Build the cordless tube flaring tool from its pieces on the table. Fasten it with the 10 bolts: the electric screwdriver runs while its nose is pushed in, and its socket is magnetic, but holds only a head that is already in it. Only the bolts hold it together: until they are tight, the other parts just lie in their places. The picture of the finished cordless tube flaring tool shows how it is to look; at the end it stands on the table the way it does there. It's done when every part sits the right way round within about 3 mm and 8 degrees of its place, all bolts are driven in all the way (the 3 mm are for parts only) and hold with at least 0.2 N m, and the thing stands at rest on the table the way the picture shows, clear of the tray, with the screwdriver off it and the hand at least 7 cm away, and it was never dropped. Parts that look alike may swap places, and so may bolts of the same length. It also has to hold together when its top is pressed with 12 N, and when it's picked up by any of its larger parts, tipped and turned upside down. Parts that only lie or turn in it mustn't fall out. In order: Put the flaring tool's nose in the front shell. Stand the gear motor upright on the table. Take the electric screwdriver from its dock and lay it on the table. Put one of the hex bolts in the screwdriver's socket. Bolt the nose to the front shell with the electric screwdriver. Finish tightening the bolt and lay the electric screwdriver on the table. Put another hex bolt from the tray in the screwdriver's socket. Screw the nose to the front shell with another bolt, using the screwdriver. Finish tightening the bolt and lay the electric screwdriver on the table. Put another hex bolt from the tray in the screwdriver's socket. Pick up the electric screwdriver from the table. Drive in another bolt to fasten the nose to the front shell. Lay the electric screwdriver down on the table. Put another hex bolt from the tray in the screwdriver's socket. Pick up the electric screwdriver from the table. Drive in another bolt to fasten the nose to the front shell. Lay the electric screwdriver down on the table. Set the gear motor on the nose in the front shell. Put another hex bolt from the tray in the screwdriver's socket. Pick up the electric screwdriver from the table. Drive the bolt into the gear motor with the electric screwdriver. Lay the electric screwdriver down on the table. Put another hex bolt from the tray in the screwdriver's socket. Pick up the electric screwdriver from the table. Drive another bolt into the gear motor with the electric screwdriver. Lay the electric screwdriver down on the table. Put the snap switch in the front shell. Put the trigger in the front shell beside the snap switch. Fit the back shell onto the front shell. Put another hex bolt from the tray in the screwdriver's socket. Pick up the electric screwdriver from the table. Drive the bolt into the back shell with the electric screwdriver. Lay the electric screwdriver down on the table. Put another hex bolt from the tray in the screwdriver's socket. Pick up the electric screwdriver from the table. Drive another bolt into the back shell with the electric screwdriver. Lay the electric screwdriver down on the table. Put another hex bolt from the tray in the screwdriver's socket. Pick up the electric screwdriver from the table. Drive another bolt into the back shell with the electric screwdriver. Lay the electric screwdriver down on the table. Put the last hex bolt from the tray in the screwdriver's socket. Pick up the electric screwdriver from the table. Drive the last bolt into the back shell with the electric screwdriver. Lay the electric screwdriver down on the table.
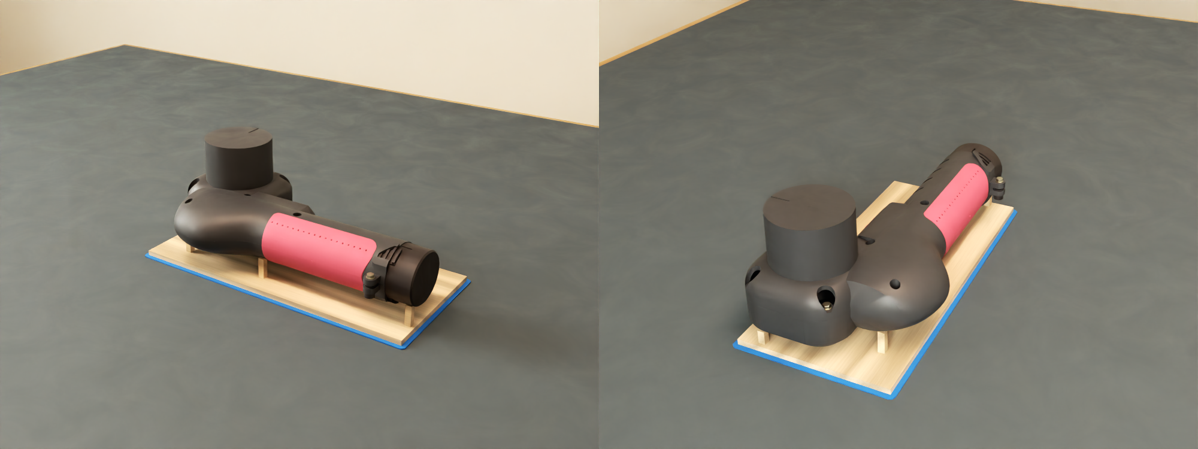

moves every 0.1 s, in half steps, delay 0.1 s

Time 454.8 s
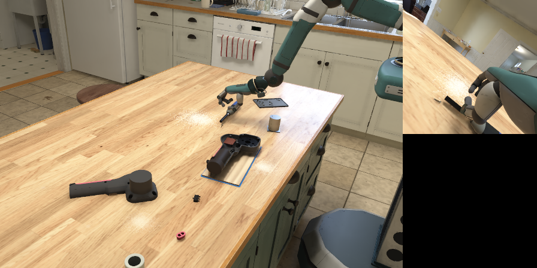C528 R533646587467594499411469534004t518533606i518561608m507543574e615527572

R528484591500504458500
R525488579499504466500
R524496564500504476500
R520506548499504488500
R513512531501504494500
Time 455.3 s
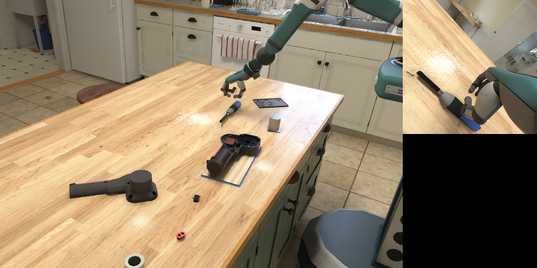C528 R541643607498600500407498537004t518533606i518561608m507543574e620521581

R507508517
R503504506
hold
hold
hold
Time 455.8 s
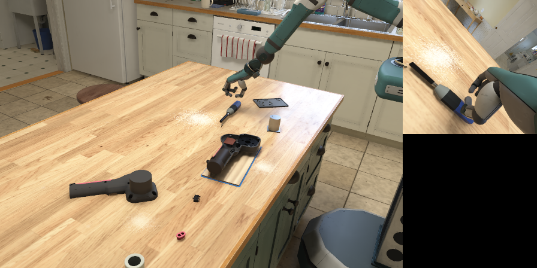C528 R543645612500600500408500539004t518533606i518561608m507543574e621522583

hold
Rt500496506i499505507m499500506
Rt500483515i499519516m499503522
Rt501468518i501534517m498525544
Rt499462511i503538508m500558544
Rt499475504i505522501m501559527
Rt497486499i505511498m502535507
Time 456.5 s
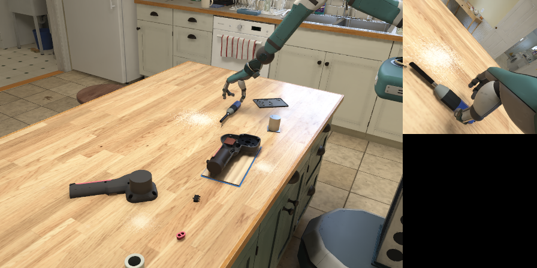C528 R543645612500600500408500539062t518503625i518595627m504566619e621522583

Rt498494498i504503499m501515499
hold
hold
Rt500499500
hold
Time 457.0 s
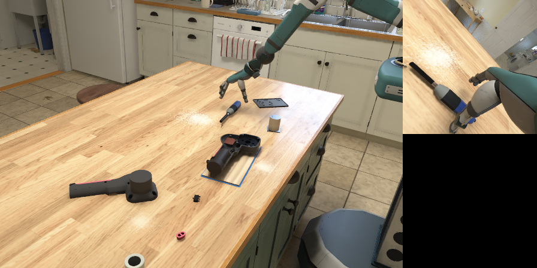C528 R543645612500600500408500539096t515489623i524603625m506606625e621522583

hold
hold
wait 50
Ri498503499m500492500
Ri496503499m499470494
Ri493502499m499447474
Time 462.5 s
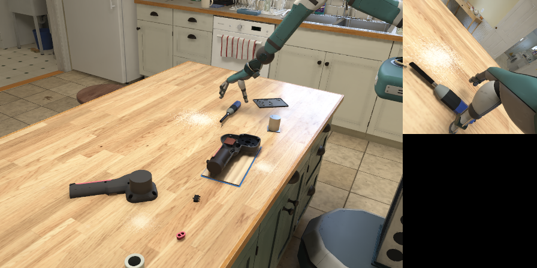C528 R543645612500600500408500539096t515488623i523604625m506601625e621522583

Ri493501499m500449453
Rm501470457
Ri498500500m501490475
Rm501499492
Rm500499497
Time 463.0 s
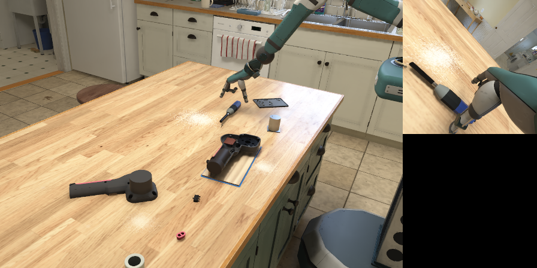C528 R543645612500600500408500539072t515488623i515605624m506544576e621522583

Rm500500499
hold
R493496491500498500500
R484490478500496502500t500501500i500499500
R472492459498496502500t500511501i500489501
R461502444496496504500t500512501i500488501
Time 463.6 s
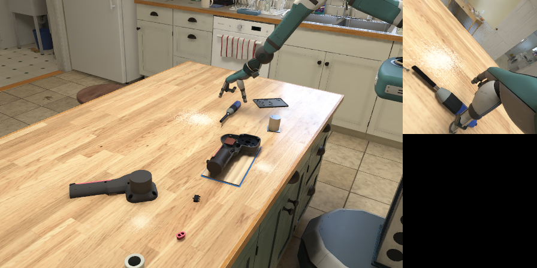C528 R541644609499600500407499537070t515489623i515604624m506544575e620522582

R452512435495496506500t500513499i500485495
R450514431495494506500t500511494i500486488
R450514429493496505500t500513486i501486483
R452514429493496505500t500512485i501489488
R458516436496496504500t501511488i501490494
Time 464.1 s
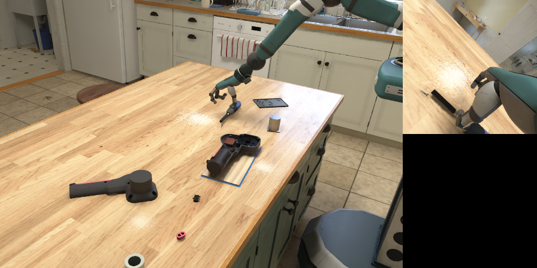C528 R528647590495600494406497533032t516513612i516577609m506544575e614529573

R467514445496496504500t501512494i501490499
R476514458498496504500t502515498i502488500
R481512470500496502500t501506498i501497498m500500499
R487510483t501510496i501492495m500500497
Rt501515493i502488492
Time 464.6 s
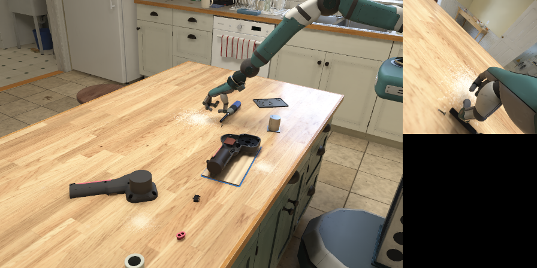C528 R521650580494600493405497530011t517528605i518565606m506544573e612535568

R500502498t501516494i502486494m500500497
Rt502513496i502489497m500500497
R500502500500500500500i501494500m500500497
R500500500t499490504i498509506m500499503
Rt499490504
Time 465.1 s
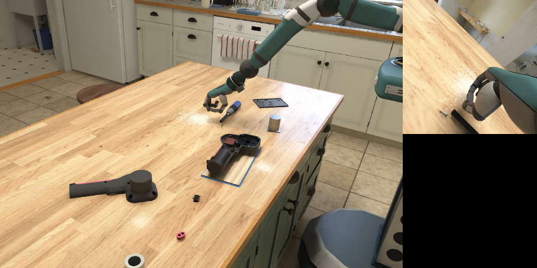C528 R521651580494600492405497530000t518541602i520554603m506543570e612535568

hold
Rt500496502m500501502
hold
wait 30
R502502498
R509512489498502498500t500503499i500498499m500500499
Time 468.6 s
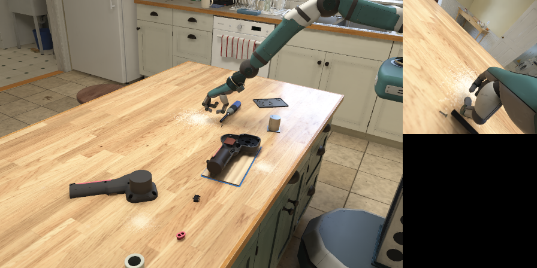C528 R521651580494600492405496530006t518532606i518563607m506544574e612535568

R520522478494502497500i500497499m500500497
R531530469494504495500t500503499
R533534467492504495500m500500497
R529542470494502495500t500502500i500499500m500500497
R520542480496502496500i500499500m500500497
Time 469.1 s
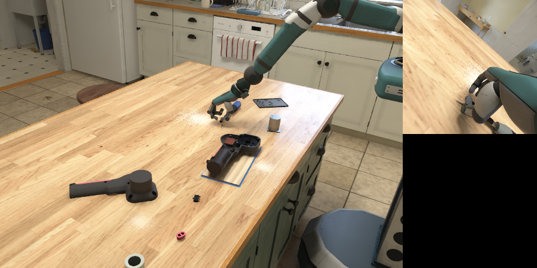C528 R528659573497599487405501532001t518535605i518560606m506544570e611537565

R511532491t500497501i500501501m500499503
R504518496t500497501m500500505
Rm500500506
R500506498500500500500
Rt500504501i500497502
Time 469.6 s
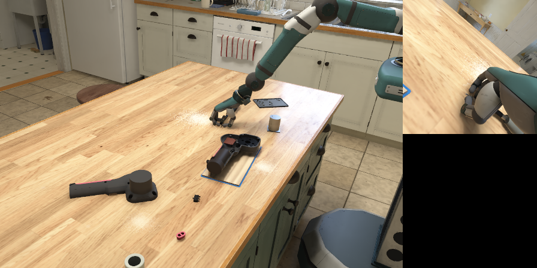C528 R529663572498599486406502533003t518534606i518560607m506543574e610539565

hold
Ri500496501
Ri501495500m500501500
Rt500501500
Rt500501500i501495500
